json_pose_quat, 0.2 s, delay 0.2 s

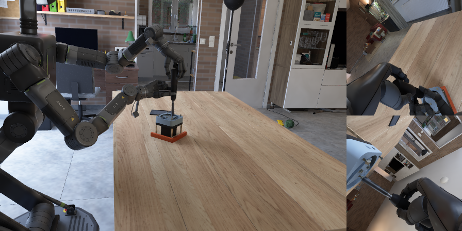R 621 19 227, 97 -24 5, 24 97 3, 23, tips 15 27 124, 24 64 125, 6 65 125, -10 43 56, -22 42 51. L 622 13 302, 6 5 -100, -87 49 -3, 25, tips 16 -25 124, 24 -64 125, 7 -67 125, -10 -43 56, -22 -42 51. Base. Camera 339 -1270 536, 21 93 -31, 98 -20 5
{"right": {"position": [0.621, 0.019, 0.227], "rotation": [0.719, 0.095, 0.684, -0.078], "gripper": 0.023, "thumb": [0.015, 0.027, 0.124], "index": [0.024, 0.064, 0.125], "middle": [0.006, 0.065, 0.125], "ring": [-0.010, 0.043, 0.056], "little": [-0.022, 0.042, 0.051]}, "left": {"position": [0.622, 0.013, 0.302], "rotation": [0.038, -0.505, 0.862, 0.005], "gripper": 0.025, "thumb": [0.016, -0.025, 0.124], "index": [0.024, -0.064, 0.125], "middle": [0.007, -0.067, 0.125], "ring": [-0.010, -0.043, 0.056], "little": [-0.022, -0.042, 0.051]}, "base": [0.000, 0.000, 0.000]}

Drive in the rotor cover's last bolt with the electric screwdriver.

{"right": {"position": [0.622, 0.019, 0.223], "rotation": [0.719, 0.095, 0.684, -0.077], "gripper": 0.008, "thumb": [0.020, 0.061, 0.110], "index": [0.021, 0.045, 0.118], "middle": [0.006, 0.049, 0.118], "ring": [-0.011, 0.043, 0.056], "little": [-0.021, 0.042, 0.051]}, "left": {"position": [0.622, 0.013, 0.299], "rotation": [0.038, -0.505, 0.863, 0.005], "gripper": 0.010, "thumb": [0.018, -0.058, 0.111], "index": [0.021, -0.048, 0.120], "middle": [0.006, -0.050, 0.118]}}
